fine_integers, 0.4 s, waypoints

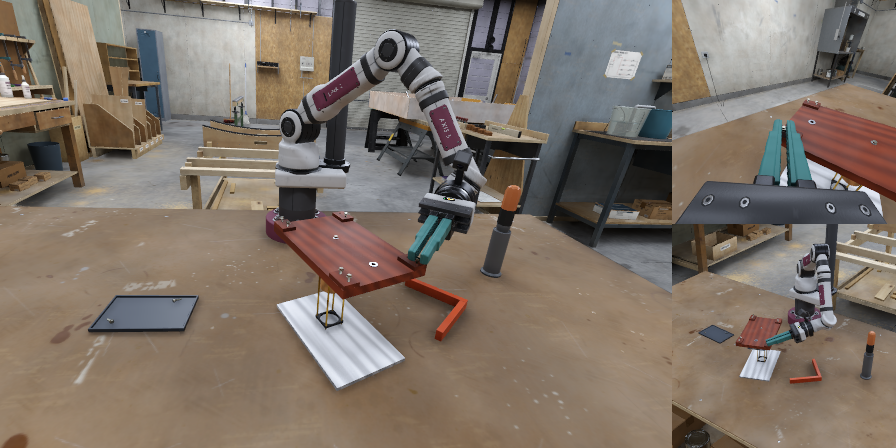R 492 146 188, 74 -62 -24, -64 -76 -2, 6. Camera 910 -54 407, -91 16 -38, 15 99 7
49206,14612,18822,20617,-7696,16172,598

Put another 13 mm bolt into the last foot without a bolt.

49248,14702,18723,20623,-7694,16171,2098
